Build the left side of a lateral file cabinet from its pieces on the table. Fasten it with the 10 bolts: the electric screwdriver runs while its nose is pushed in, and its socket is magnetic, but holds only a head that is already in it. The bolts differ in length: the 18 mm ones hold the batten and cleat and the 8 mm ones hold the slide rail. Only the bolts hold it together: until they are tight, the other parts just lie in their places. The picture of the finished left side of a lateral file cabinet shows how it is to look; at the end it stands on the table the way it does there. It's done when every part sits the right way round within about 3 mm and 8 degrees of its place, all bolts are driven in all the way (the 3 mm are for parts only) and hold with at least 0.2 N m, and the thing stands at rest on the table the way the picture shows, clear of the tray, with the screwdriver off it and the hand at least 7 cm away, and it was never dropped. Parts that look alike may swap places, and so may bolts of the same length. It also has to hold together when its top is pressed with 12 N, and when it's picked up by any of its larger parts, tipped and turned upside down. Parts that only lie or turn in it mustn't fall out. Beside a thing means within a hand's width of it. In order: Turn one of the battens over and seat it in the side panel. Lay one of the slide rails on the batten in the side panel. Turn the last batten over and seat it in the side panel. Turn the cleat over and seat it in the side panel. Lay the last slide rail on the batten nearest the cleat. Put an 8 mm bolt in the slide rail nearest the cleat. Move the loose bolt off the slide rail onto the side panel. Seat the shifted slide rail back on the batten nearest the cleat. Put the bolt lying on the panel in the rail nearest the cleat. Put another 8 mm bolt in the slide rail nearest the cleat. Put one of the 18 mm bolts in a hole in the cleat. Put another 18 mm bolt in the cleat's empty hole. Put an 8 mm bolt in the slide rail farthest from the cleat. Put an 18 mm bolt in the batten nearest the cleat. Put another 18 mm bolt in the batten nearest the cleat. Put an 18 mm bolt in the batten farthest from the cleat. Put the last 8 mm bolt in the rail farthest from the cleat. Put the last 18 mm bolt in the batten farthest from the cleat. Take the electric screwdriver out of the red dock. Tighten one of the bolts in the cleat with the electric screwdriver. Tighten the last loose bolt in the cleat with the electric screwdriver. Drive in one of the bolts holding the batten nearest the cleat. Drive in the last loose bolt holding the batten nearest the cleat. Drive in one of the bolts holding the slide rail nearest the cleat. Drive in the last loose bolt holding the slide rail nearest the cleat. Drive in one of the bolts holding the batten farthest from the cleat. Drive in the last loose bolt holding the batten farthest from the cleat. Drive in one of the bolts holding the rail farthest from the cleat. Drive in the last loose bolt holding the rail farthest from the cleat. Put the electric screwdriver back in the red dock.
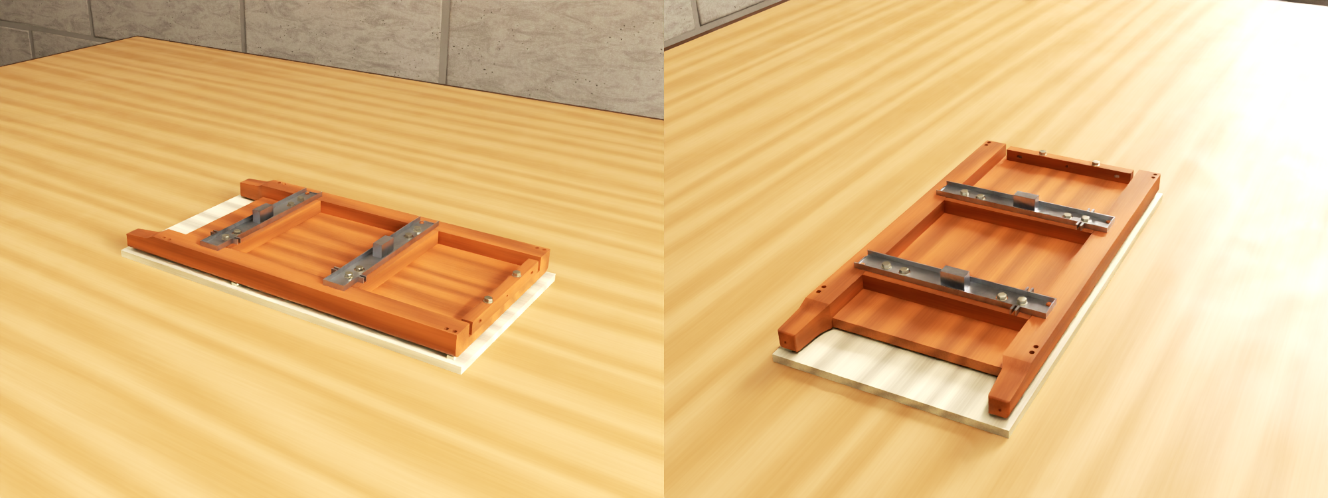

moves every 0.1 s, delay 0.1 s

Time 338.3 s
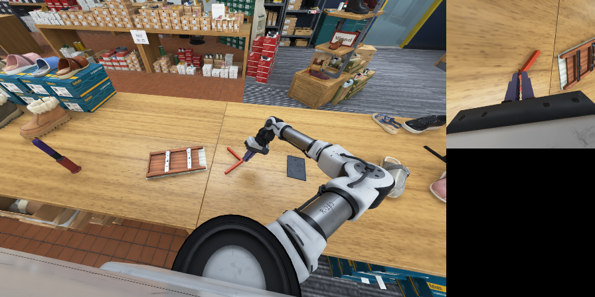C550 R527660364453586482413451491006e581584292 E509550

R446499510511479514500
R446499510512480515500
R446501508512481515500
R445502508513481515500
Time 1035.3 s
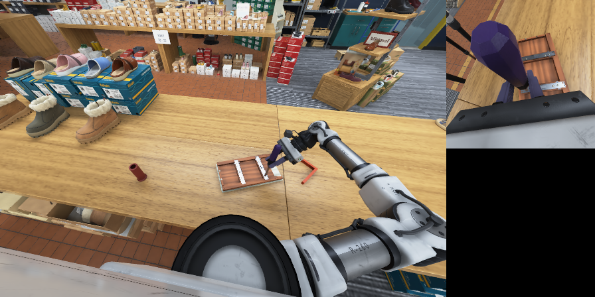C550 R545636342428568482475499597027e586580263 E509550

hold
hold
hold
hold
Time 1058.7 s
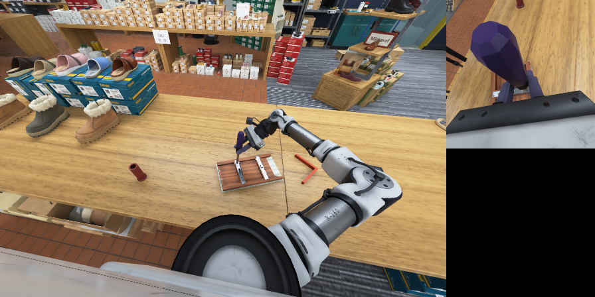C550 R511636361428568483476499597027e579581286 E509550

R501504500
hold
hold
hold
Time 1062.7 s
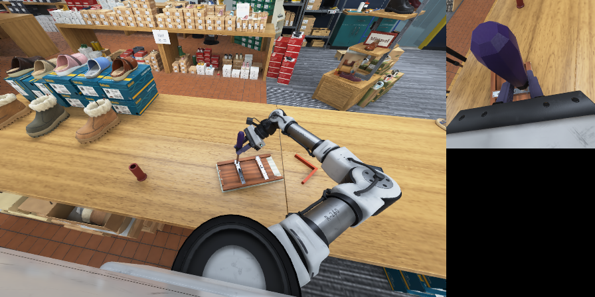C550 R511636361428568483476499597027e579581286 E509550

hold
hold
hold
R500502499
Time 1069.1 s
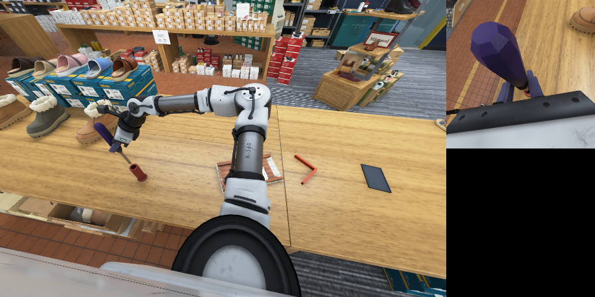C551 R391612341430568481474500597027e519557332 E509550

R500514499
R500522499
R500529500
R500532500e497518504
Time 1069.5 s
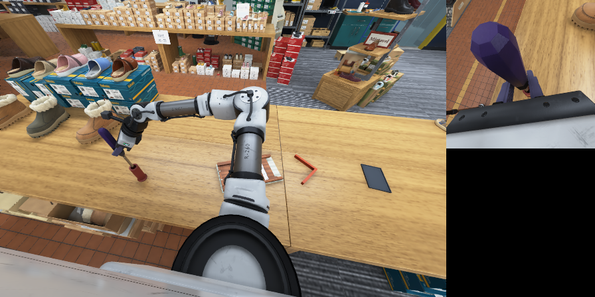C551 R390619341430568481474500597027e519560333 E509550

R500534501
R500534501
R500533501
R500528500
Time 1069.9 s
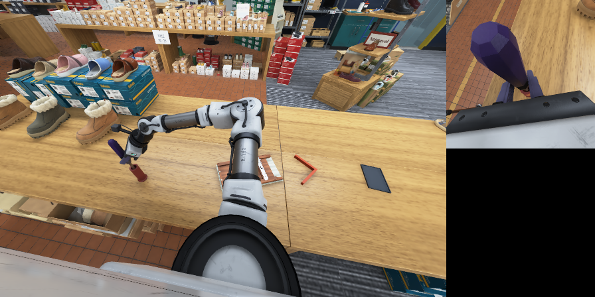C551 R390634341429568481474500597027e517568335 E509550

R501523499
R501518500
R500512501
R500508501
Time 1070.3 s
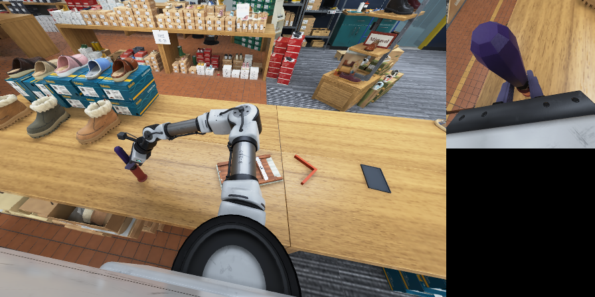C551 R390643341430568481474500597027e516574335 E509550

R501505500
R501503500
hold
R501501499500500499500
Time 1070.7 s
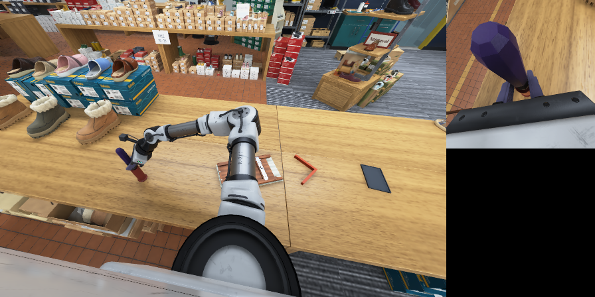C551 R390645341429568481474500597027e516575335 E509550

Re500502500
hold
hold
hold
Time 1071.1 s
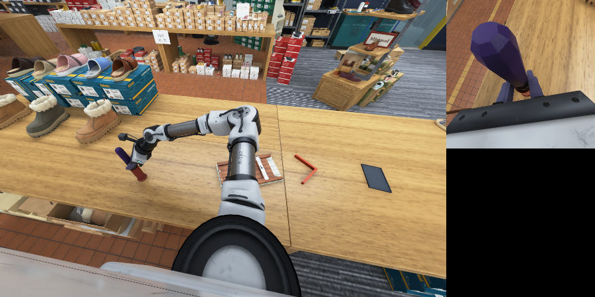C550 R386642344429569483476499597027e512573336 E509550

hold
R501501499500500500525
hold
hold
hold
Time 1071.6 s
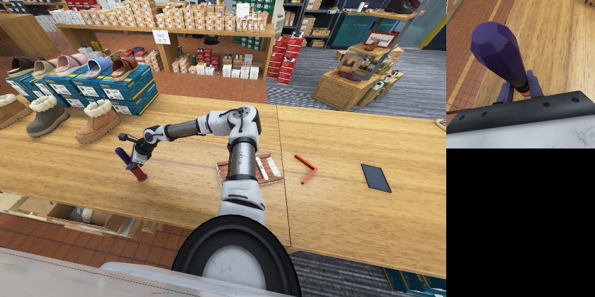C551 R390644341429568482474499597027e516575335 E509550

hold
hold
R501499500
R504496501
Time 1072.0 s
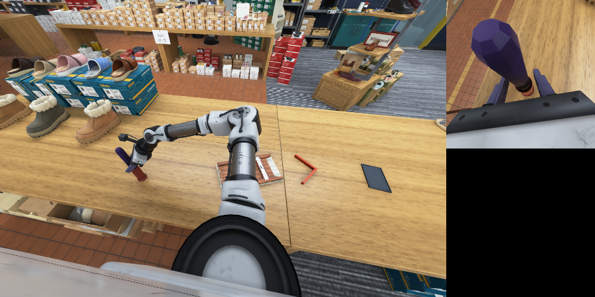C551 R390645341430569482474499597052e516575335 E509550

R508491502
R513485503
R519480504
R523475505
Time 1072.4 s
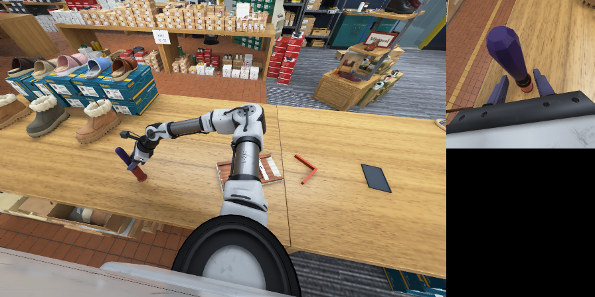C551 R394640342430569482474499597052e519573335 E509550

R525472506
R523474506
R520478507
R515484505
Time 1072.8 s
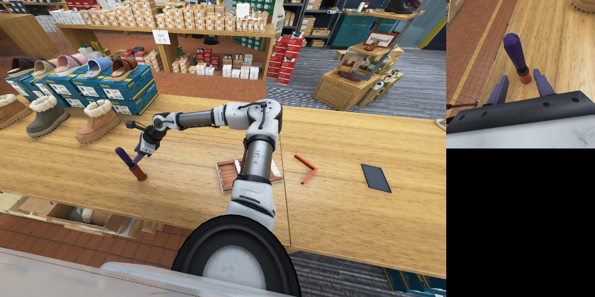C551 R404630345430569482475499597052e529568332 E509550

R511489503
hold
hold
hold
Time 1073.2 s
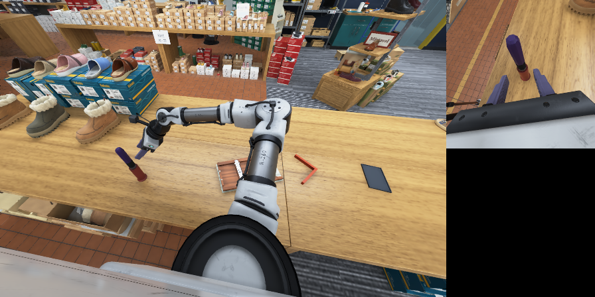C551 R408626346430569482474499597052e534566330 E509550

hold
hold
hold
hold
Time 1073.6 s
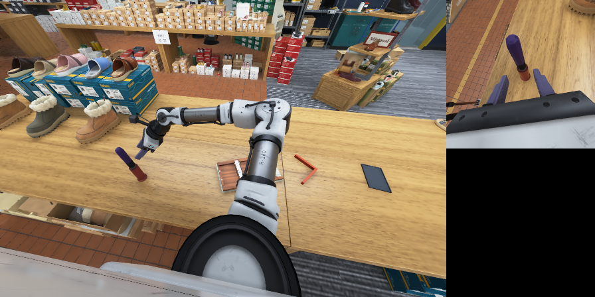C551 R408626346430569482474499597052e534566330 E509550

hold
hold
hold
hold
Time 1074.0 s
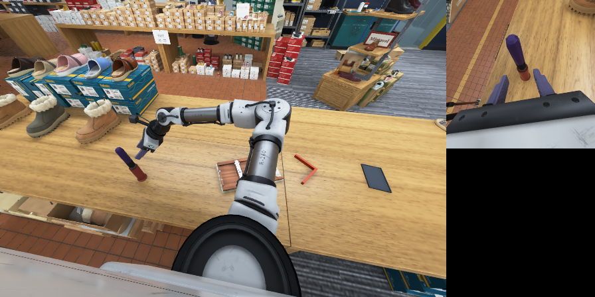C551 R408626346430569482474499597052e534566330 E509550

done
